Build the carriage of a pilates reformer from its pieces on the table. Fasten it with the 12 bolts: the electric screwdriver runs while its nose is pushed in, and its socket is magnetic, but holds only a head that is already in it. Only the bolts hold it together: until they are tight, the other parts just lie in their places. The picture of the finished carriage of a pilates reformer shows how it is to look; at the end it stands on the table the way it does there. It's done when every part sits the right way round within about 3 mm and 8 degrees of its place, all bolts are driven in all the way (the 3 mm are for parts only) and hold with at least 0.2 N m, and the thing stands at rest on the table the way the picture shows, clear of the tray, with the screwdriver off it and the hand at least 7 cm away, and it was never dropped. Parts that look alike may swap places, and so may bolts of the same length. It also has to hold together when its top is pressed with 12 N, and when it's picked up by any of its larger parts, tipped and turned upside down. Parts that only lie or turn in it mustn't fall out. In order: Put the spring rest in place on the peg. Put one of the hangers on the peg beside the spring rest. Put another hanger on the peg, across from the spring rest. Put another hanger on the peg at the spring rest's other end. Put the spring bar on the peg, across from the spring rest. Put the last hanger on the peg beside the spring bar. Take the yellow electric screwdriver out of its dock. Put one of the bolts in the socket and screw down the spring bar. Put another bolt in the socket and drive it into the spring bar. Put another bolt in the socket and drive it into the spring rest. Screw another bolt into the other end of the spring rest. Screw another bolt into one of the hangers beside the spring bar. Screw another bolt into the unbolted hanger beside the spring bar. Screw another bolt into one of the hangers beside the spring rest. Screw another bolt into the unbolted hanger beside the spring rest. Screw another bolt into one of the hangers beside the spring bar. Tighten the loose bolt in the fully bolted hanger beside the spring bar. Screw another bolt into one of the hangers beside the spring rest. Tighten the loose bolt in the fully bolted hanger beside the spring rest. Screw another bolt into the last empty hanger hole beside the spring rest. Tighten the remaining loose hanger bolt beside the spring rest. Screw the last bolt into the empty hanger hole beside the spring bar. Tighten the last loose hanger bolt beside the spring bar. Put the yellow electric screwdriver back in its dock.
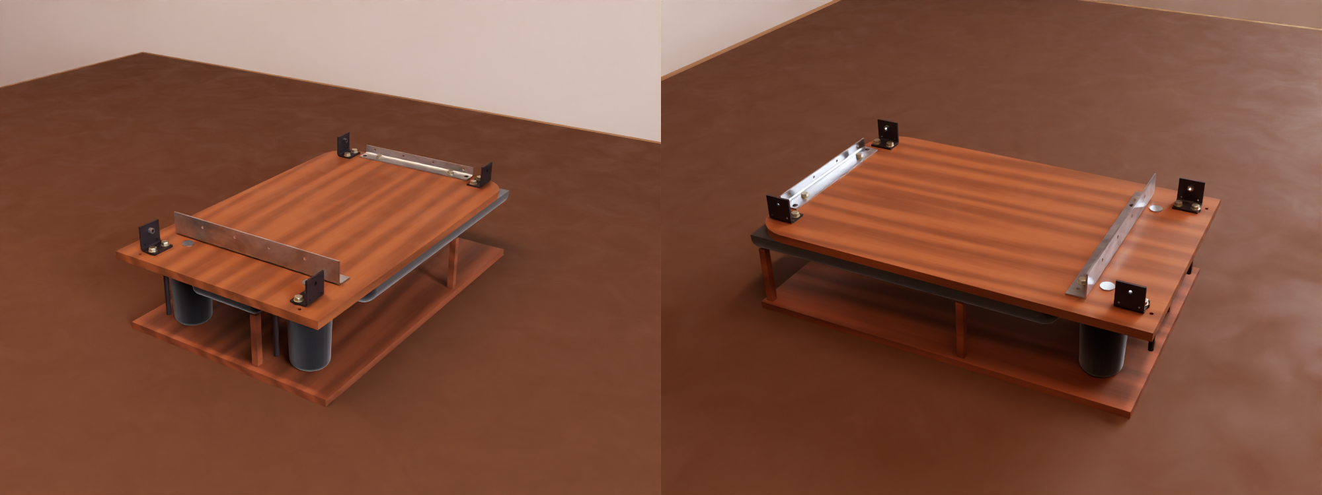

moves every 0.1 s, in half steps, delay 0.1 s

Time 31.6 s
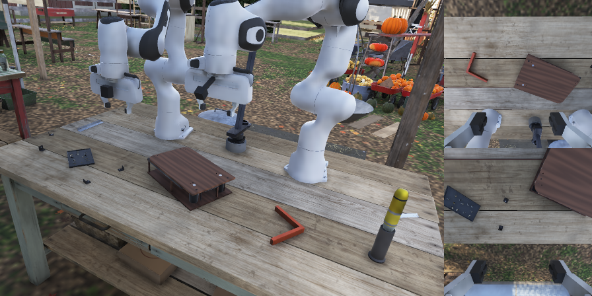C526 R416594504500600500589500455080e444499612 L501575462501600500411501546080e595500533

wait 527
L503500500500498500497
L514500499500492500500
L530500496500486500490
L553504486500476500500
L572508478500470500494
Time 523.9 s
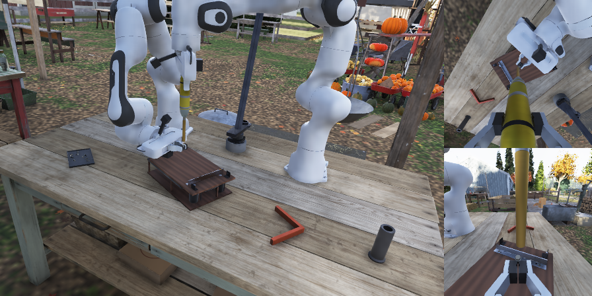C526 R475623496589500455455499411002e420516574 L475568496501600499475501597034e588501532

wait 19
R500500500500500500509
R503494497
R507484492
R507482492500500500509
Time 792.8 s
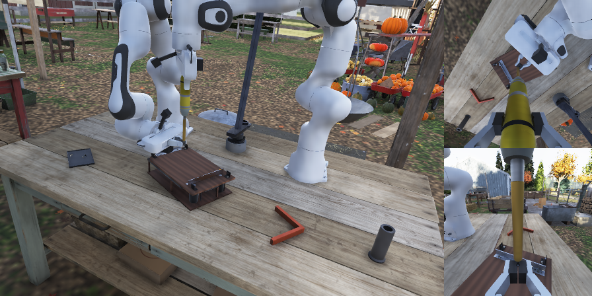C526 R475617495589500455455500411001e424513577 L475567496501600499475501597034e588501532

hold
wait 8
R500500500
hold
R500502500500500500514
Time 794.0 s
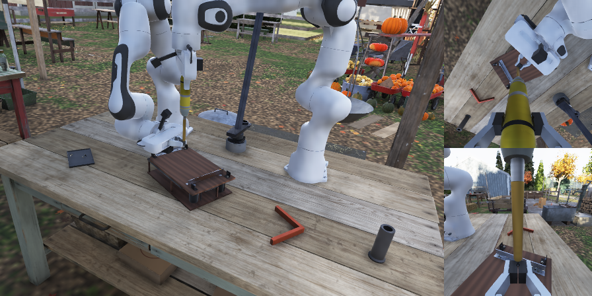C526 R475618495589500455455500411001e424513577 L475567496501600499475501597034e588501532

R500502500500500500508
hold
hold
hold
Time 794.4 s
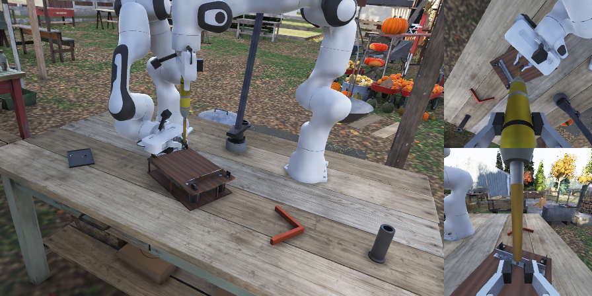C526 R475618495589500455455499411009e423513577 L475568496502600499475501597034e588501532

hold
R497500503
R488500507 L500498500
R478502510
R470508514 L500498497
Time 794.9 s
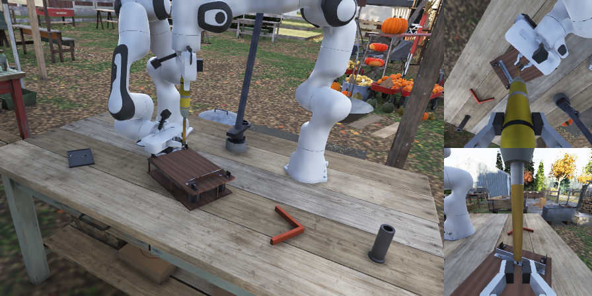C526 R474618496589500455455500411009e423513577 L475568496501600500475501597034e588501532

R473508514 L500496500
hold
R497500503
hold
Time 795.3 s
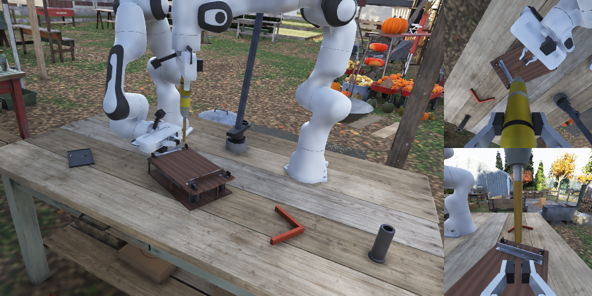C526 R469619498589500455455500411008e422513578 L475568496502600499475501597034e588501532

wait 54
R488502504501500502500
R474502513504500502500
R452504523513500510500
R437508530522500518500
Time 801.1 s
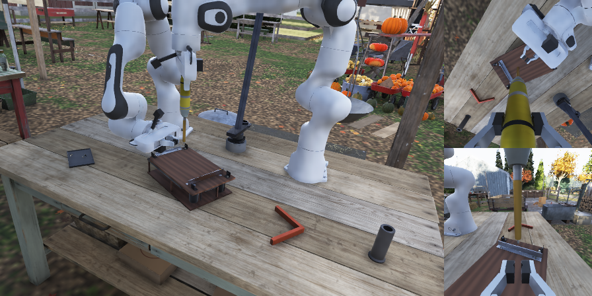C526 R467619499589501455455500411008e421512579 L475568496501600499475501597034e588501532

R418512535528502521500 L506498501
R408516539530504525500 L514498499
R403516540531504526500 L526498497
R403516540533504528505 L536500497
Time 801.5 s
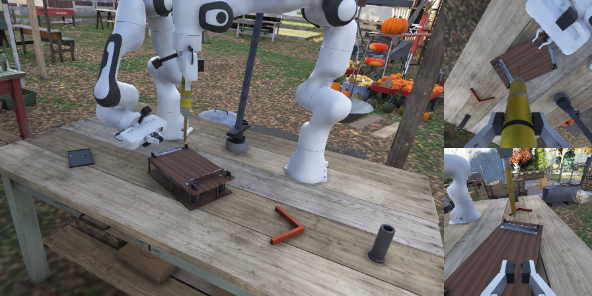C526 R451622506587523455452510413008e425507588 L476568496501600499475501597034e589500532

R402520538533506528500 L544500498
R404520537531506529500 L552502497
R404522537531508529500 L560502495
R402522535531510529497 L566506493
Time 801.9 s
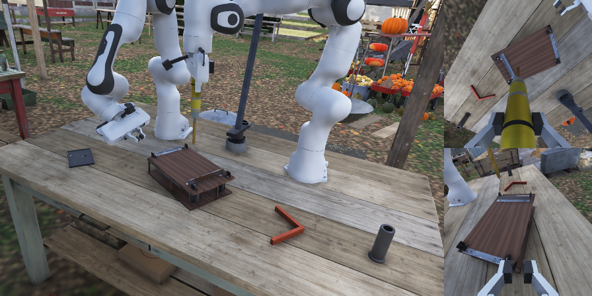C526 R430625514578548460446520418013e428504595 L485568495501600499475501597034e597499535

R402524535530510527500 L568508492
R404526537530510530500 L566512493e553502511
R405526535528512531500 L563516492
R406524533528514531500 L562526494
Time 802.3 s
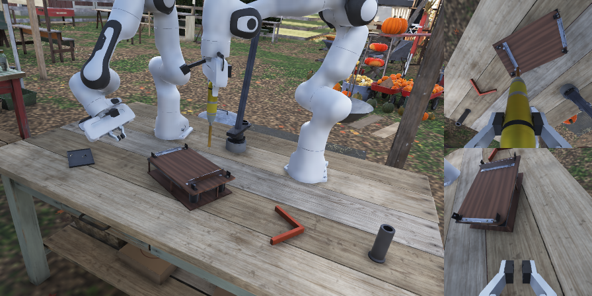C526 R410630522563570468436525428010e427503597 L499570494501600499475501597034e609499539

R404528531528514531500 L556536493
R406530533528514534500 L549546494
R407536534528516534500 L533552496
R407538531526518535500 L517554499
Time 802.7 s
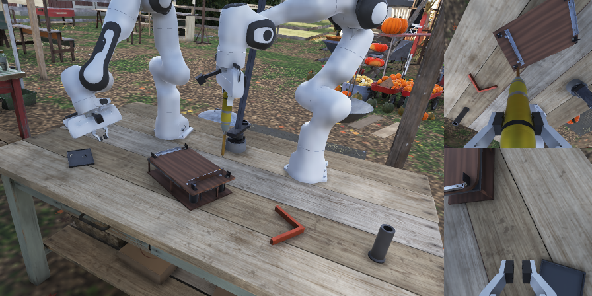C526 R390636529543588478424522439010e424504597 L511578493501600499475501597034e617501542

R410546532525518537500 L506548501
R416548532524518540500 L502540499
R432558527523518538500 L500528500
R450564517519516533500 L501522502
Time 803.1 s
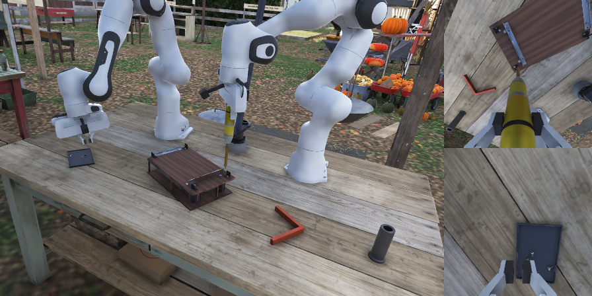C526 R371645536517598491412511454010e418507592 L514589492502600499475501597034e616500541

R473562509513510523500 L501510502
R490550503e489528452 L500504500
R500530500
R500512500500500503500
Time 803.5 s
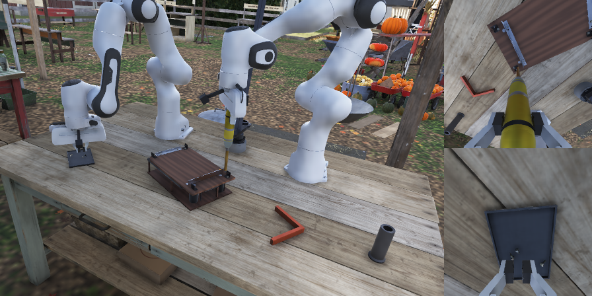C526 R364657538501600500408501462010e413515581 L514592493501600499475501597034e615500541

hold
hold
hold
hold
hold
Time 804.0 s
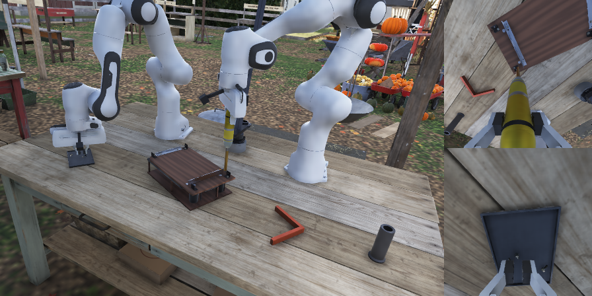C526 R364658538500600500408500462010e413515580 L514592493501600499475501597034e615500541

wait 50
R500502500
R503510500500504500500 L500500497
R503518500500506500500e499512483 L502504496
R503520500 L502508496
R500518500 L502508499
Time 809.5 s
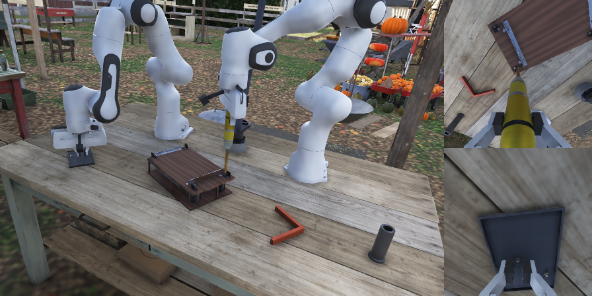C526 R364661538500600500407500464010e413516578 L514593492502600499475501597034e615500541

R500512500 L500506500
R500508500
R500506500 L499502498
hold
